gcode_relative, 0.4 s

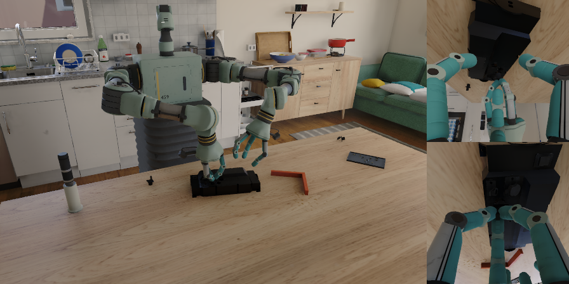R 527 0 74, -10 17 -98, -68 71 19, 3, tips 0 -10 145, 9 4 145, -7 4 145. L 518 135 114, 0 -45 -89, 87 44 -23, 65, tips 0 40 147, 35 -20 147, -35 -20 147. Base. Camera 1381 -378 625, -83 37 -41, 41 91 -1

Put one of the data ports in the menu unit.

T1 G91 G1 X0.3 Y-1.2 Z-3.0 A0.0 B0.0 C0.0 S0.0
T2 G91 G1 X0.0 Y0.0 Z0.0 A0.0 B0.0 C0.0 S64.7
